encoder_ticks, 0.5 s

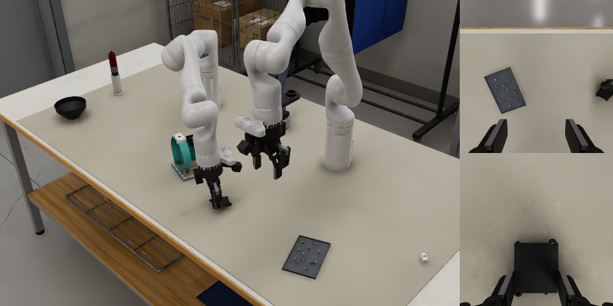R joints 38 74 -39 35 32 78 92, 512 192 33, -8 5 -100, 50 87 0, 46. L joints -8 26 7 77 -3 77 16, 542 439 281, 0 0 -100, 0 -100 0, 63. Camera 1416 1238 1095, -57 -61 -54, -71 70 -4
2475,2893,1610,2450,2416,2932,3093,46,1953,2348,2132,2925,2010,2921,2226,63

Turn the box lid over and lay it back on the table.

2480,2903,1613,2442,2417,2931,3094,36,1953,2348,2132,2925,2010,2921,2226,63
